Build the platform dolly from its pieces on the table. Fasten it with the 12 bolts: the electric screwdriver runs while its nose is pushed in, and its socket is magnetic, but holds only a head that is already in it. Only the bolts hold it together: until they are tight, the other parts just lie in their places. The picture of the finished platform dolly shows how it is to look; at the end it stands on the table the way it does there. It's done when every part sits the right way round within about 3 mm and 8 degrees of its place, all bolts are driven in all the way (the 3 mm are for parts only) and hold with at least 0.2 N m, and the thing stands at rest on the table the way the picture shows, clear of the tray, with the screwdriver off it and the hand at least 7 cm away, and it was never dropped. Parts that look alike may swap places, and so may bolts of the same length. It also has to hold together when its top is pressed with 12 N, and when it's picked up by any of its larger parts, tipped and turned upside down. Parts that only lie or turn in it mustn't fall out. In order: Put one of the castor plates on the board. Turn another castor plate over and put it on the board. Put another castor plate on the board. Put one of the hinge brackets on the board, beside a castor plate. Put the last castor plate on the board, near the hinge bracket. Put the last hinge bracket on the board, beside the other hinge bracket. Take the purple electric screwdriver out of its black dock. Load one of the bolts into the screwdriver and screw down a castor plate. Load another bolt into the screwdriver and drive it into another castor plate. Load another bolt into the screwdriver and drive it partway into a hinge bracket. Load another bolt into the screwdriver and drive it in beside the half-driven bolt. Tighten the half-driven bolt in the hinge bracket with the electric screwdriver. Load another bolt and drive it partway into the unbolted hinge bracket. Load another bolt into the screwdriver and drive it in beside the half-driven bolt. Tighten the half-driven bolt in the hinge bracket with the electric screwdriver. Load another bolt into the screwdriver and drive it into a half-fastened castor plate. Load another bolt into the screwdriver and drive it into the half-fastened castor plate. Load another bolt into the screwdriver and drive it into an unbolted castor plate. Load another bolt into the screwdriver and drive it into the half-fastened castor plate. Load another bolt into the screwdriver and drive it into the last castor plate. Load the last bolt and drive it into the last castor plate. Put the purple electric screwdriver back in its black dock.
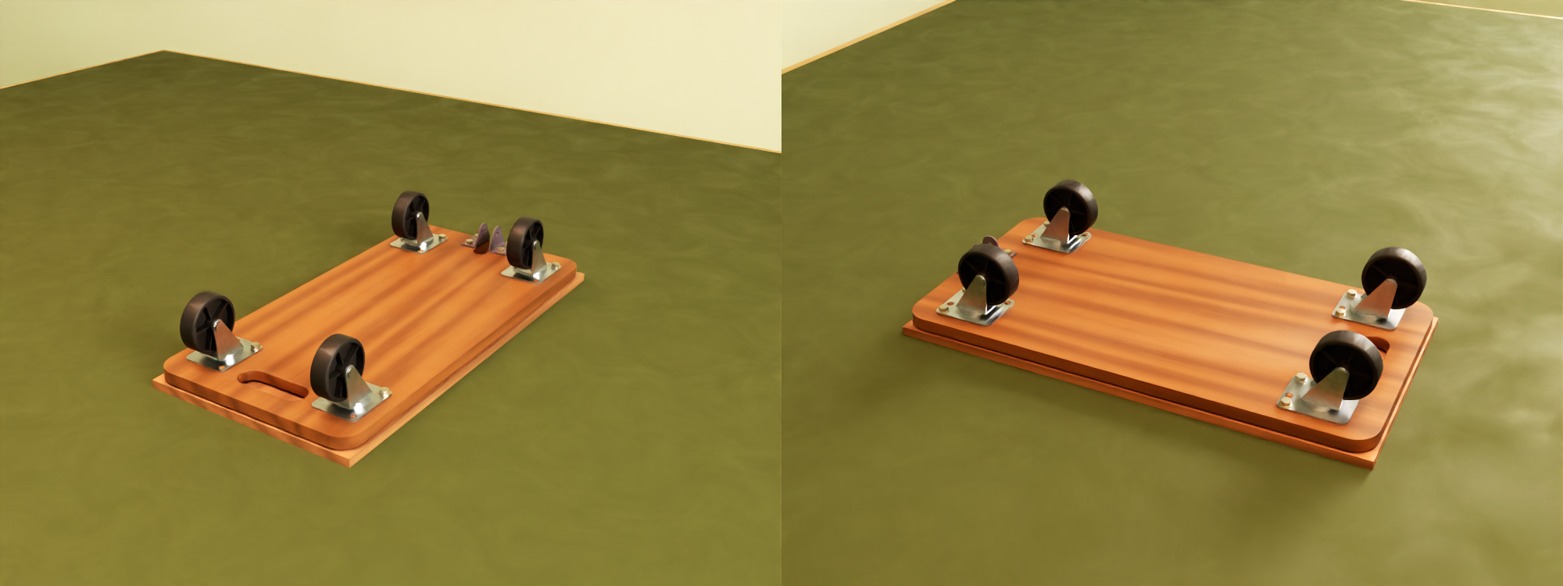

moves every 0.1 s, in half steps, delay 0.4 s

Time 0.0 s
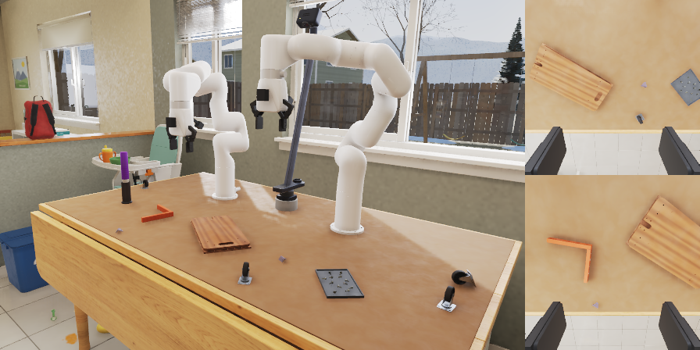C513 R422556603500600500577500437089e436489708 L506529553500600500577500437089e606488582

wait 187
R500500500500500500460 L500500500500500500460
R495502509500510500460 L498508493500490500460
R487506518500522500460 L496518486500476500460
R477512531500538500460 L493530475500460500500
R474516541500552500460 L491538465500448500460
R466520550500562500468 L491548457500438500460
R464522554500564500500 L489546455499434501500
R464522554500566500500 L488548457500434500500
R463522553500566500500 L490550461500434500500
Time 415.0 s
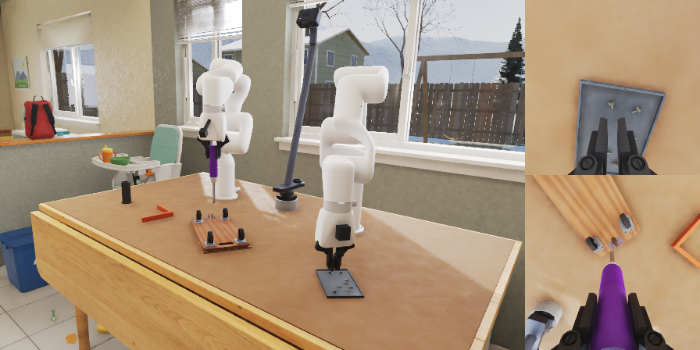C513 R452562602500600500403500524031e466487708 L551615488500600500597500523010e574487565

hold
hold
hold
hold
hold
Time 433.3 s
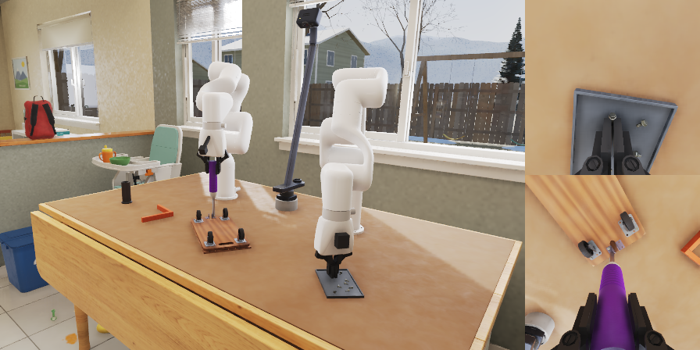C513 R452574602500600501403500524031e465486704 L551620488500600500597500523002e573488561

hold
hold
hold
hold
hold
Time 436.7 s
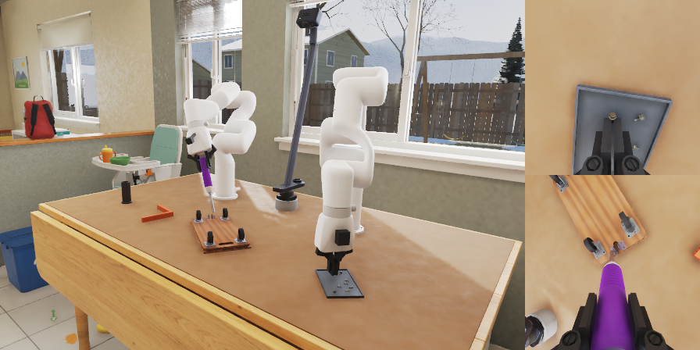C513 R442574619522591465407530520031e470503736 L551619488500600500597500523002e573488562

R531492447525496517500
R525496458520498513500
R516496474513498509500
R508496485
R504498493501500501500
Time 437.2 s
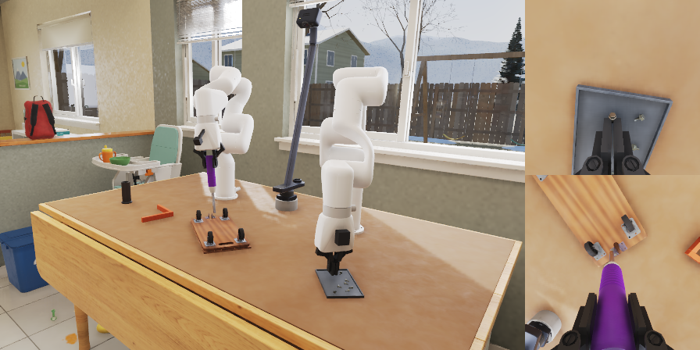C513 R451569604506599491404508525031e465488710 L551619488500600500597500523002e573488562

hold
hold
R500496500500500500500
hold
hold
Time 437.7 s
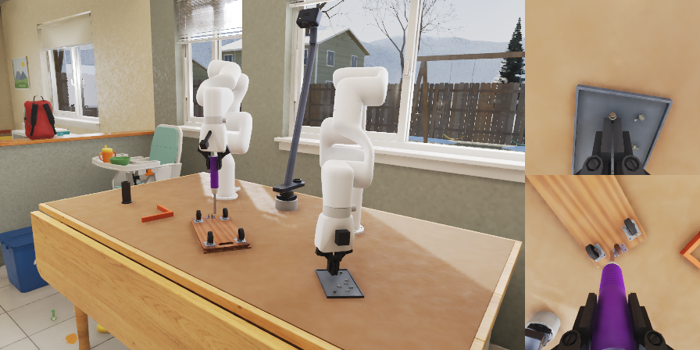C513 R454569599500600500403500525031e464486703 L551619488500600500597500523002e573488562

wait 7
R499502501
R496510504
R496516504
R497514500
R499508499
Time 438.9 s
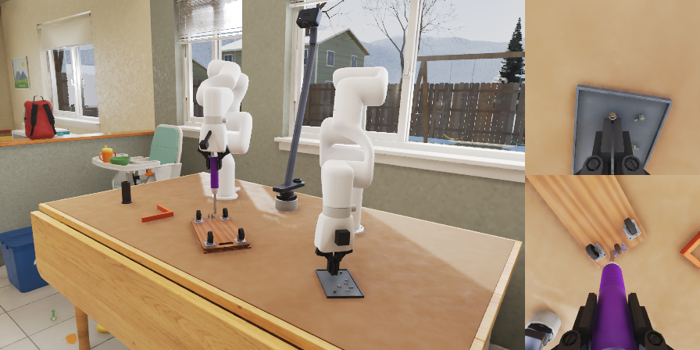C513 R454569599500600500403500525031e464486703 L551619488500600500597500523002e573488562

hold
hold
hold
hold
hold
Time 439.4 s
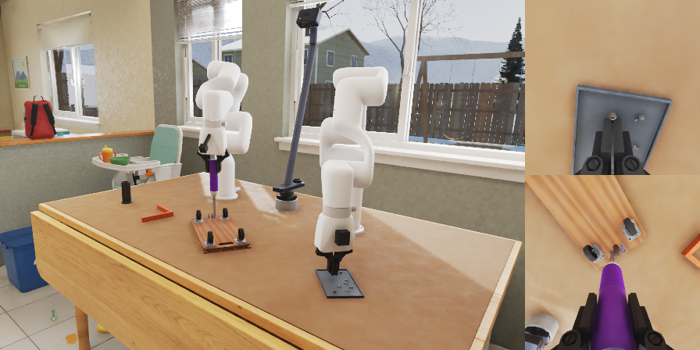C513 R453572599500600500403500525031e463486702 L551619488500600500597500523002e573488562

hold
hold
hold
hold
hold
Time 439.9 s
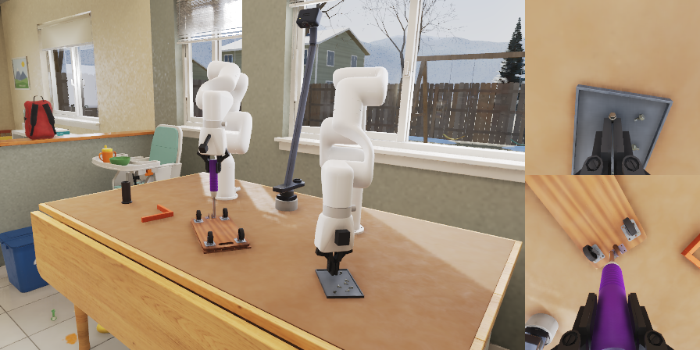C513 R453572599500600500403500525031e463486702 L551619488500600500597500523002e573488562

R500502500
R501504501
R501506501
R500508503
R500508503
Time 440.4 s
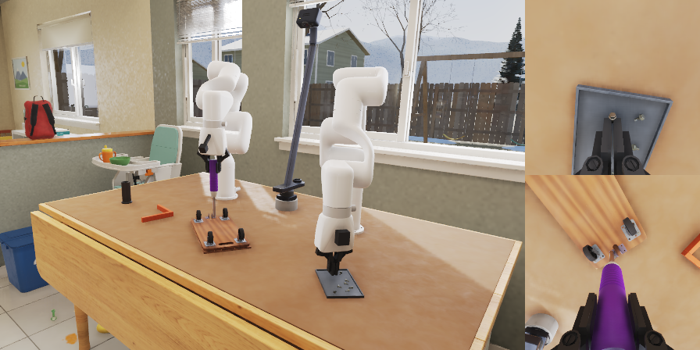C513 R453572599500600500403500525031e463486702 L551619488500600500597500523002e573488562

R500508503
R500508503
hold
R500506503
R500508503
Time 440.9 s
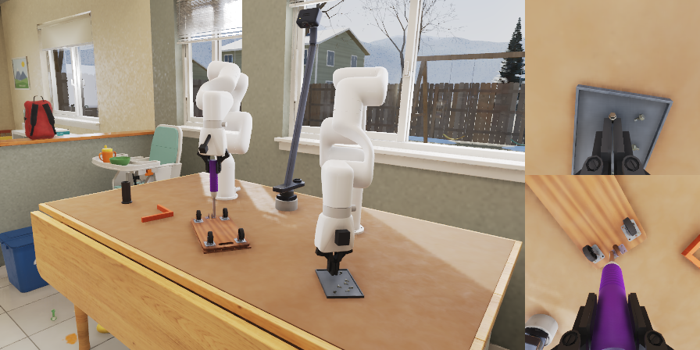C513 R453573599500600500403500525031e463486703 L551619488500600500597500523002e573488562

R500508503
R501508501
hold
R500508503
hold
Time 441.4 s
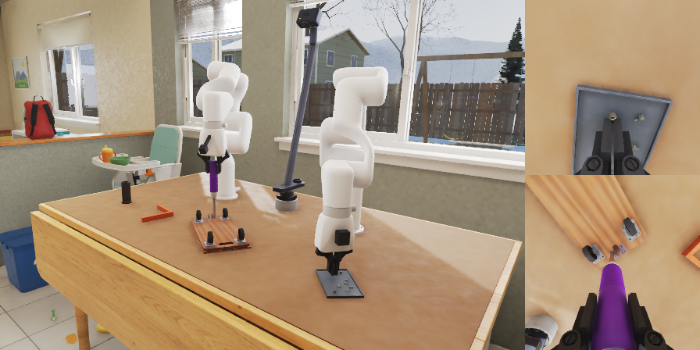C513 R453573599500600500403500525031e464486703 L551619488500600500597500523002e573488562

R500508503
hold
hold
R500508503
hold
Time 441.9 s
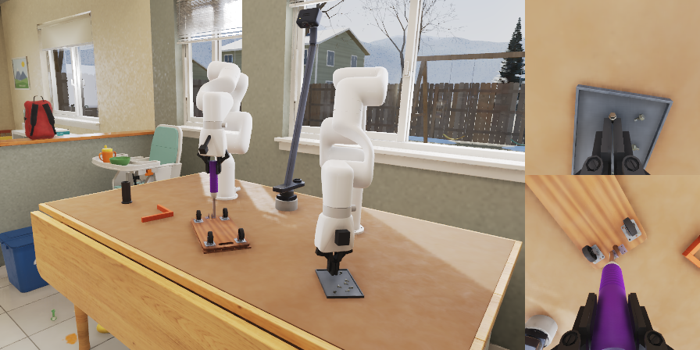C513 R453573599500600500403500525031e464486703 L551619488500600500597500523002e573488562

R500510503
hold
hold
hold
hold
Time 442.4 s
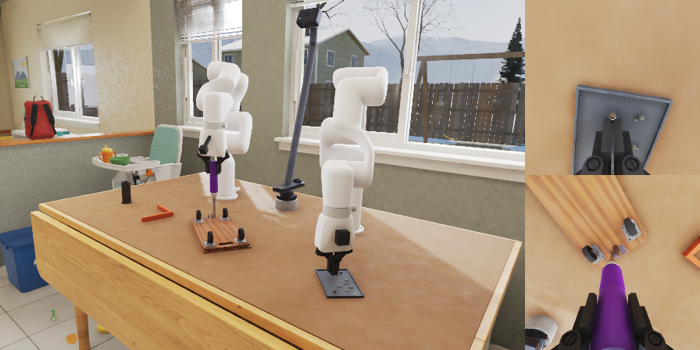C513 R453574599500600500403500525031e463486702 L551619488500600500597500523002e573488562

R500510503
hold
hold
hold
hold
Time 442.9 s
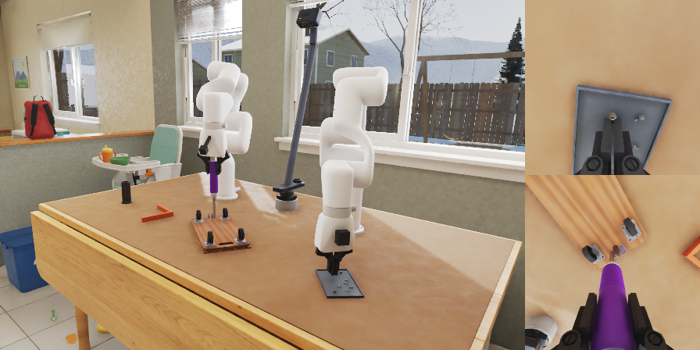C513 R453574599500600500403500524031e463486702 L551619488500600500597500523002e573488562

hold
hold
hold
hold
hold
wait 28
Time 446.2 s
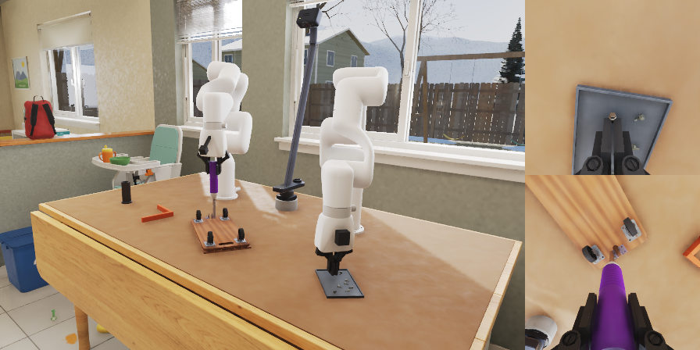C513 R453574599500600500403500525031e463486702 L551619488500600500597500523002e573488562

hold
hold
hold
hold
hold
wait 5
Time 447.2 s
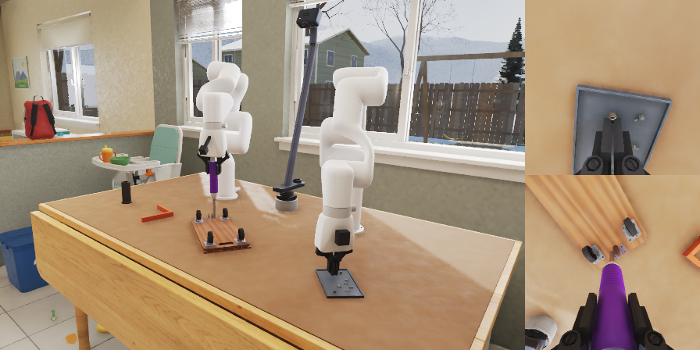C513 R453574599500600500403500525031e463486702 L551619488500600500597500523002e573488562

hold
R500508500 L500498500
R502502491504500501500 L500492500
R508498480509500502500 L499486499
R513502468513500504500 L499480499
R514504458517500505500 L497476500
R513506455520500505500 L497474503
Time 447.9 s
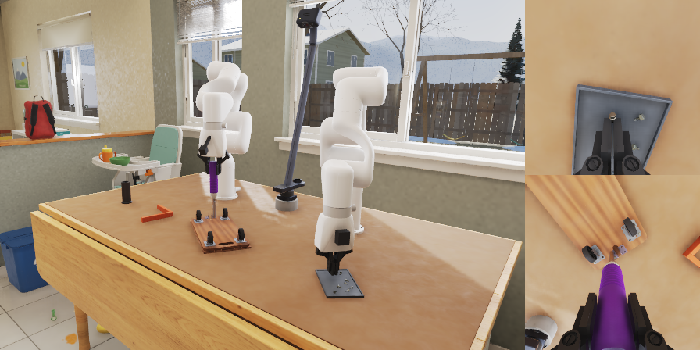C513 R453573598500600502403499525031e463485700 L551618488500600500597500523002e574488563

R515510454520500505500 L495474506503498500500
R515512457522500506500 L495474509504494501500
R515516457522500506500 L492470509504492501500
R512518457523500505500 L489468515507488501500
R512520457523500505500 L484466521510484504500
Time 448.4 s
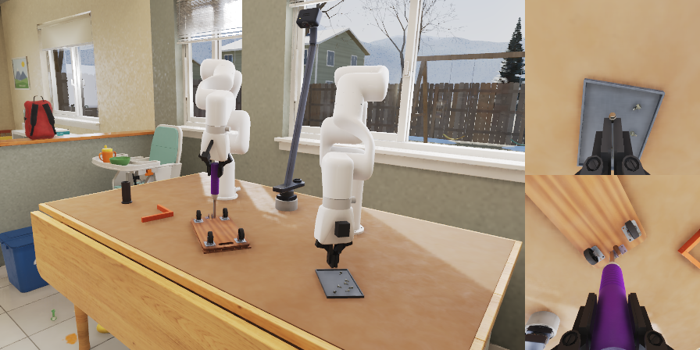C513 R456574589493597522404488524031e456485678 L550612489500600500597500524002e576486567

R512520460522500506500 L481468524513480504500
R511516467519500506500 L481470526513478504500
R505504483516500503500 L480472528512478505500
R501490493510502501500 L480474528513476506500
R500476500 L479480527513478506500
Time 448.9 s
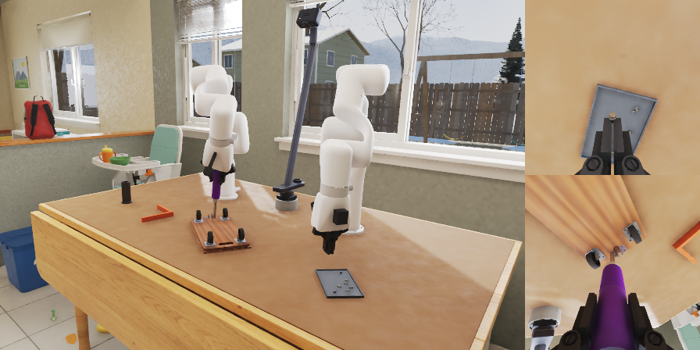C513 R460578577487589544405477519031e450495651 L547603494497600507593501537002e578485573

R501468499 L480486525510478507500
R501450493501498501500 L479492527510478507500
R504436487500500500500 L479498529512478508500
R508432480496502496500 L479498527510480509500
R511436473491506489500 L478498524510478509500
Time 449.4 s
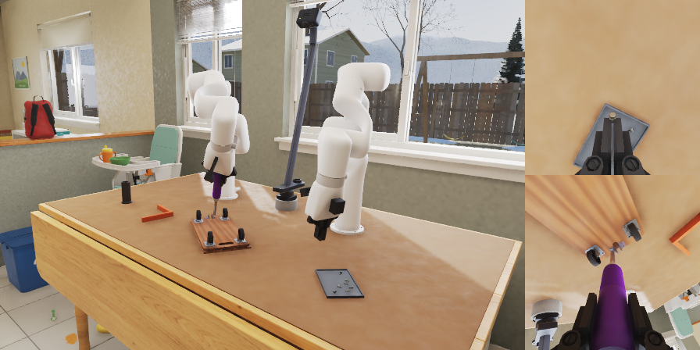C513 R460575575486585550405474518031e450500644 L542597501489598516583500556002e580484578

R518456465484508482500 L477500525510478509500
R519482461478510477500 L477502525508478510500
R521492457475510474500 L477500525508478510500
R522494455475510474500 L479502527508478510500
R525496458476508473500 L479504527506478511500
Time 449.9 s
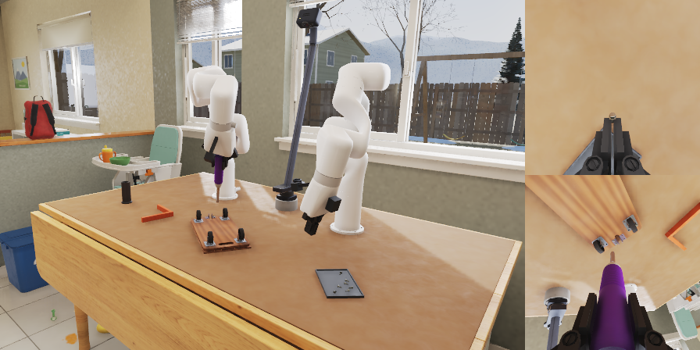C513 R463560569494590544404482523031e450500644 L536597508478595522570500572002e581484581

R525498461476506473500 L479508527506478511500
R522498461476506473500 L478510524506476511500
R522500461475506472500 L477516525508478512500
R521502459475506472500 L476520524505478513500
R521502459476504473500 L477522522503478511500
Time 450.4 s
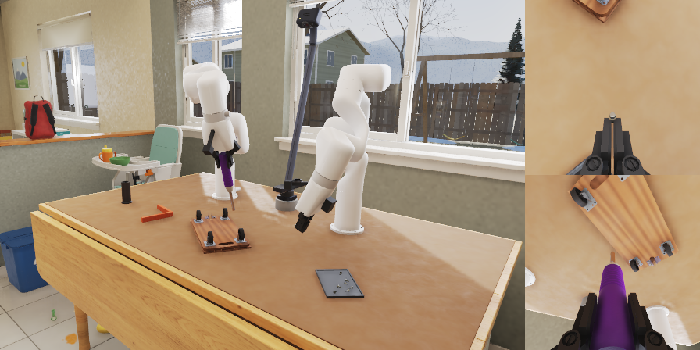C513 R469559557519596522406512531031e447496649 L529598515464591522553501585002e583484585

R524506459476502470500 L480524525503480511500
R521508459476502470500 L484522521502482510500
R519514461477500471500 L484518518503486508500
R517516467479500476500 L484510515502488507500
R512514475485500484500 L486502512502492504500
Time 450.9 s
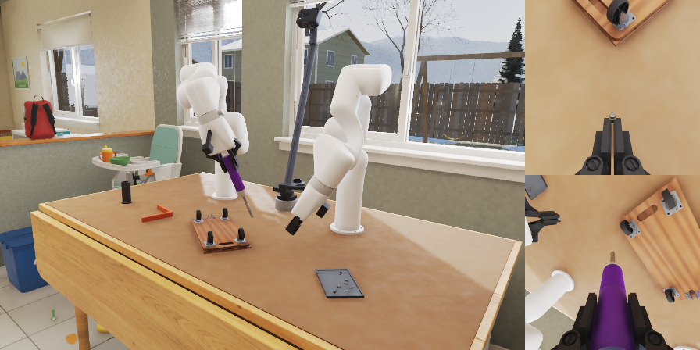C513 R475560546544590500414542528031e444494653 L523603522451585518535500594002e584484586

R509506481491500489500 L486494509500494503500
R508500483495500493500 L485490505
R503496484 L486488504
R506494487499500499500 L490488499
R507494490 L494490500
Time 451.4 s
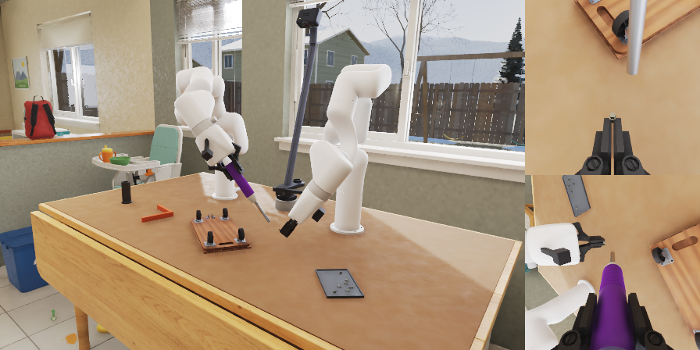C513 R480563538560579487424561520031e441496652 L519605525445582514525500597002e584484586

hold
hold
R500498500500500497500
R500498500
hold
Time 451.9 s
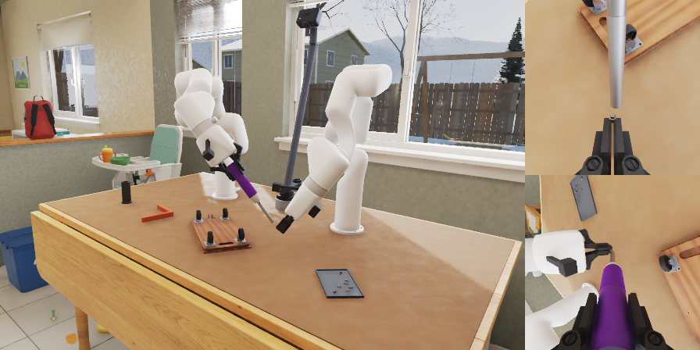C513 R481562535561578486424562519031e440497649 L517603526444582514525500597002e585484588

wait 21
L499498501
L494494503
L493492505
L494490503
L493490502
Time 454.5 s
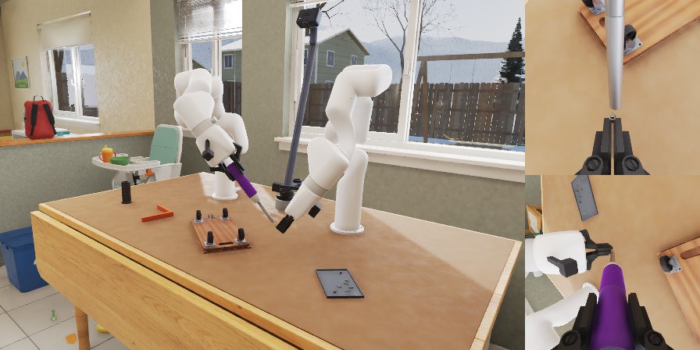C513 R481562535561578486425563519031e440497649 L517603526444582514525500597002e585484588

L493492499
L493494499
L496494499
hold
hold
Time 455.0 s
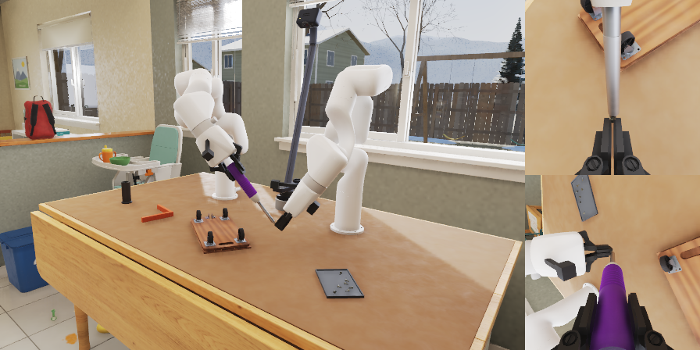C513 R481562535561578486425563519031e440497649 L515601527445582514525500597002e586484590

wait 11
L499498501
L497500503
L496502504
hold
R503502500497496500500
R503500500489486501500
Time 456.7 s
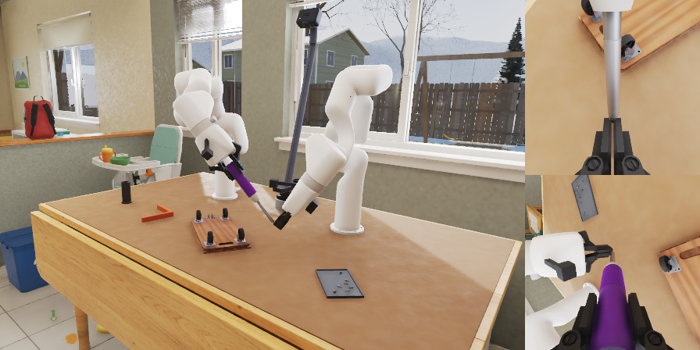C513 R480562535561578486425563519031e440497649 L515600527445582514525500597002e586484590

R504500501478474504500 L499496499
R506500500466458507500
R506500500455444508500
R504504501448432510500
R503502503444430511500
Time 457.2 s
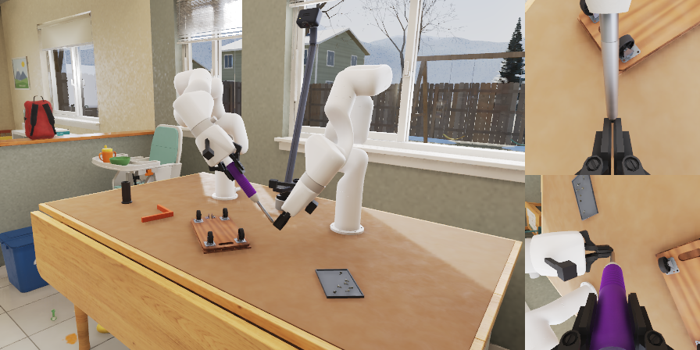C513 R480562535561578486423563510031e440497649 L515601527445582514525500597002e586484590

R506500503445430513500
R501500501457442509500
R501500501468458506500
R501500501480474501500
R503500500492488500500
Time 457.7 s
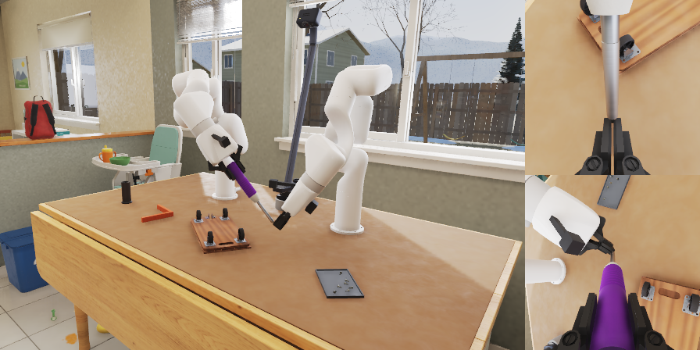C513 R481562535561578485431543442031e437498650 L514600527445582514525500597002e586484590

L500500500
hold
hold
hold
hold
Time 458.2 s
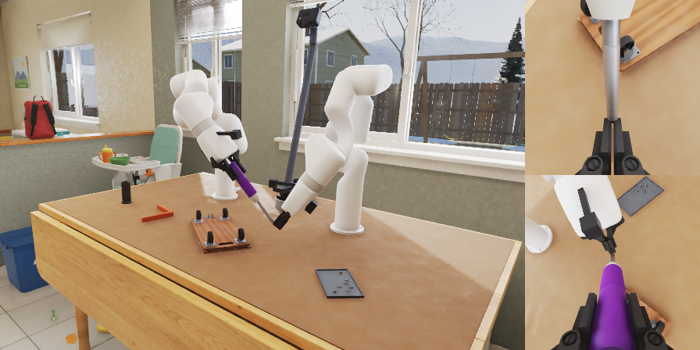C513 R481562535561578485450524417031e436498650 L514600527445582514525500597002e586484590

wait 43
L500500500500500500514
L499500499500500500506
hold
hold
R499496499
L511512499
L522528496
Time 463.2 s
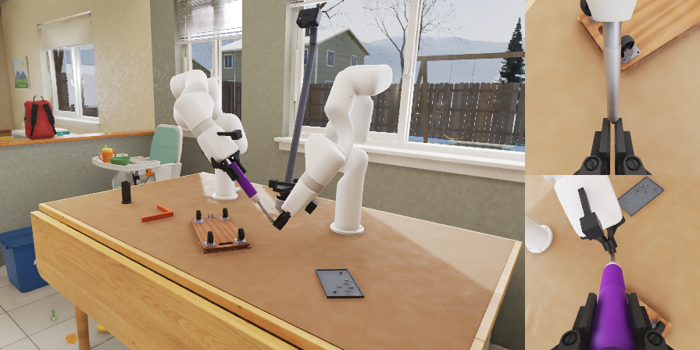C513 R481562536561578486450525417031e436498650 L514600527445582514525500597014e586484590

R494494500500506503500 L532534486500490500500
R490492499502512507500 L531524472499478499500
R489484498505522510500 L520498451500460494503
R484482499508530512500 L500468435500446492500
R480474501506536517500 L489448423498438490497
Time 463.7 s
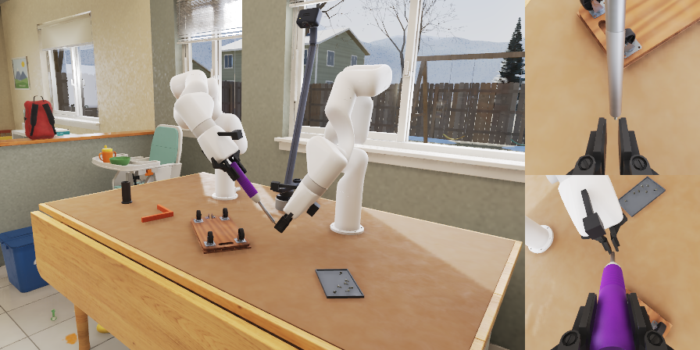C513 R481562536561578486449525418031e436498650 L517604526445582514524500597012e584484587

R479472502509538519500 L491446424501436490500
R478476507514538518500 L491450427502436491500
R475476513514540518500 L488454430502434491500
R475478518512540516500 L490464437504436490500
R477484522513538515500 L494466441505436491500e466500502
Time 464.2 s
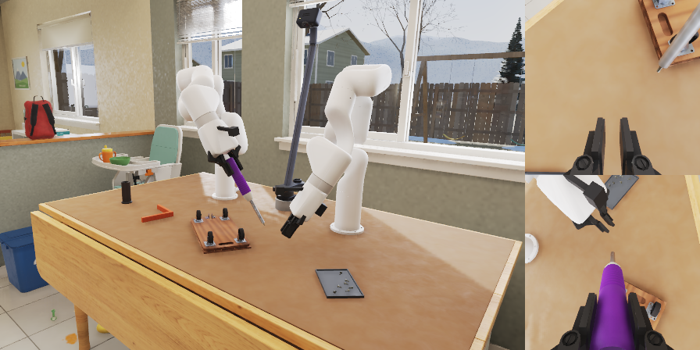C513 R477558536546586476427521435031e443493656 L520599510449585489480500598014e584484590

R472490528516536515500 L499474448505438494500
R466492537518538513500 L502482450505436494500
R468492547518538513500 L505488456508434494500
R466500561519536512500 L508492461508434497500
R464500573519534509500 L512496465508434497500
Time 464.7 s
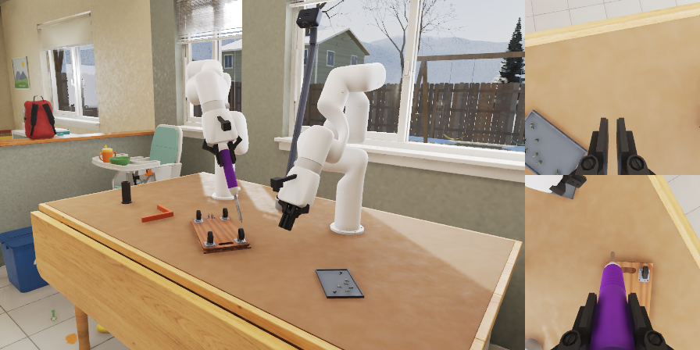C513 R470553540522595476406515469031e448490661 L518588493469590468427500569008e577484590

R461496581517530508500 L517500469510434498500
R462496584514524505500 L517498472508434500500
R466498582513520504500 L519500476508434500500
R468500579510516504500 L519500479510434501500
R473504578509510502500 L520500483511434502500
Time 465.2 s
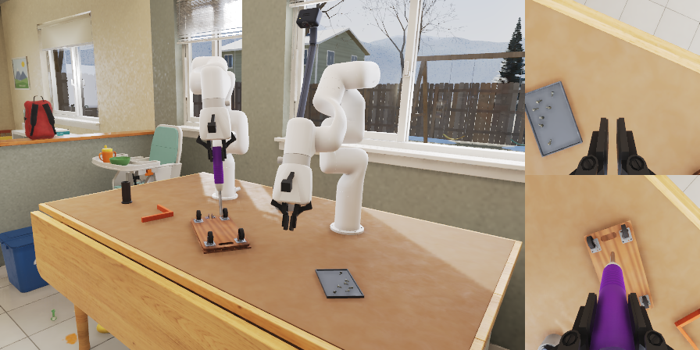C513 R461552556506599488400506504031e453486671 L520586482494593464401500515008e574485581

R471504579504508501500 L519498488510434504500
R474504579504506501500 L519500491507436504500
R477506576504506501500 L522500493506436505500
R481514569506504500500 L524502497507434507500e511506473
R484524550503502500500 L526506502506436508500
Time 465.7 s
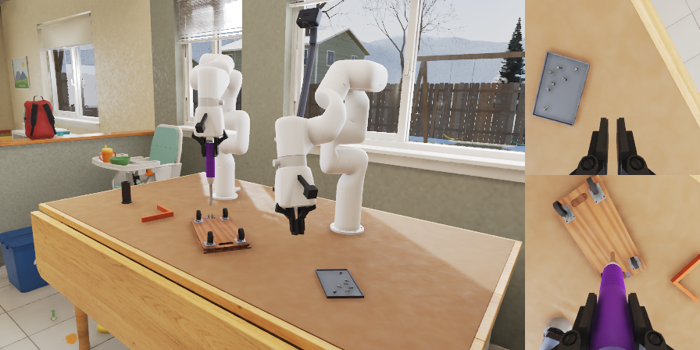C513 R452553578501600497402502520031e460484688 L525586476512596476411500455008e576486568

R489534536501502501500 L530514506506436508500
R495540520 L533520508505436510500
R500540508 L537528512503436508500
R500536503 L541534518502436507500
R500532500 L544538526500436508500
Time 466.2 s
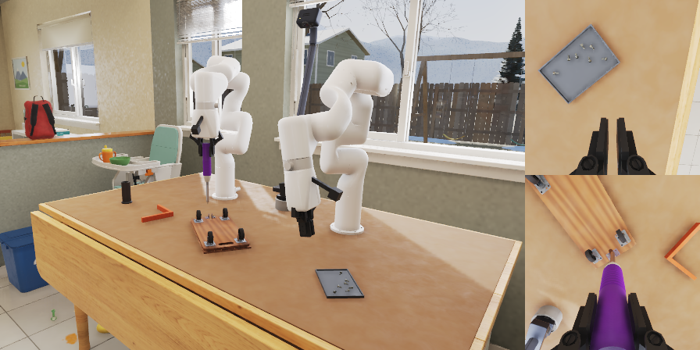C513 R447558595501600499403501524031e466486701 L532587475516598491454499411008e579488562

R499518499 L545542530499436510500
L543548530498438511500
R500498500 L544552532496436510500
L547554535495436509500
L537550531495448506500
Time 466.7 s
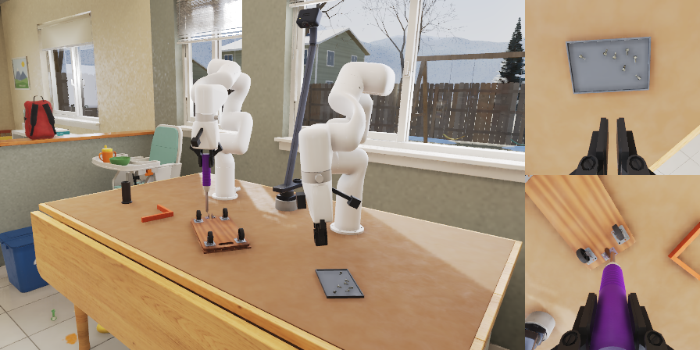C513 R446568597500600500403500524031e466486700 L543595480510600501513500401008e579487565

L531550525496460504500
L518544513497476503500
L506536503
L500524500
hold
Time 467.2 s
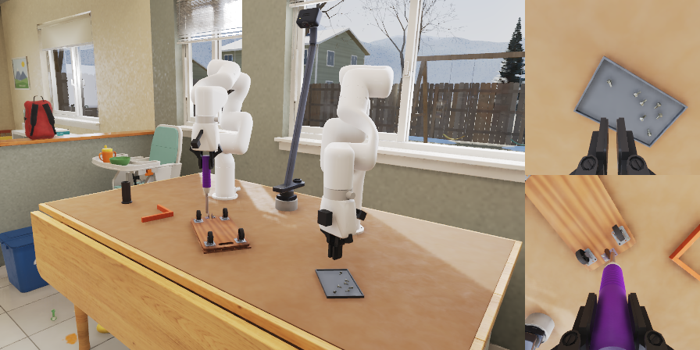C513 R446568597500600500403500524031e466486701 L554609488501600501564500423008e580486568

hold
L500500500500500500500
hold
hold
hold
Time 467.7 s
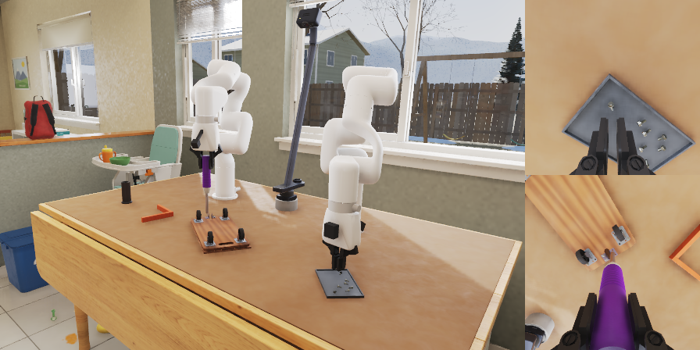C513 R446568597500600500403500524031e466486701 L555616489500600500569500427008e581487564

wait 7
R500504497
R500510497
R499512499
R499510499
R500508500
R501506501
hold
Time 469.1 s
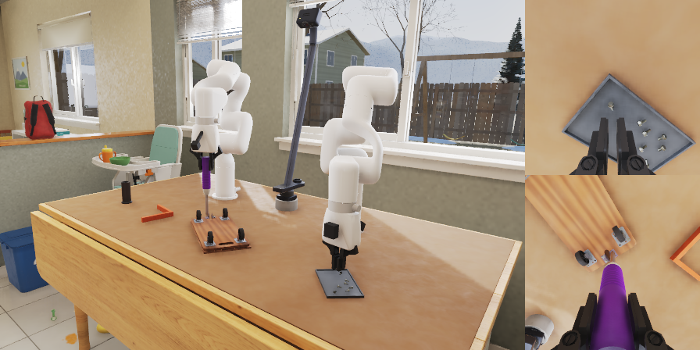C513 R446570597500600500403500524031e465485700 L555616489500600500569500427008e581487564

R501500501
hold
hold
hold
hold
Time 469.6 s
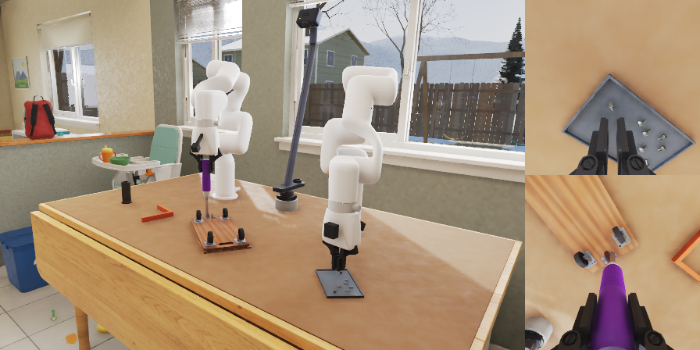C513 R446572597500600500403500524031e465485699 L555616489500600500569500427008e581487564

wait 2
R499500499
R500502497
R500502497
R500500497
R499500499
R499500499
R500502500
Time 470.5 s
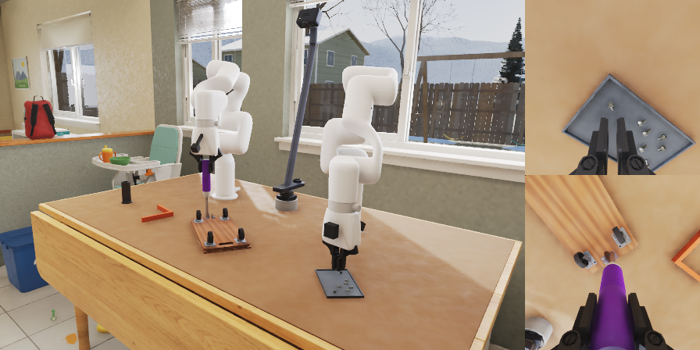C513 R446572596500600500403500524031e465485699 L555616489500600500569500427008e581487564

hold
R501500501
R503500503
hold
R499500501
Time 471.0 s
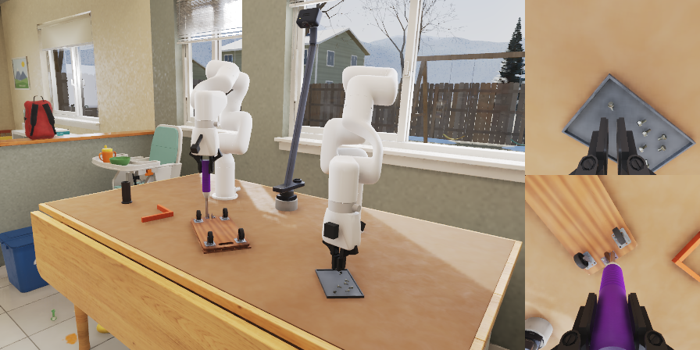C513 R446572596501600500403500525031e465485698 L555616489500600500569500427008e581487564

hold
R497500500
hold
R500498500
hold
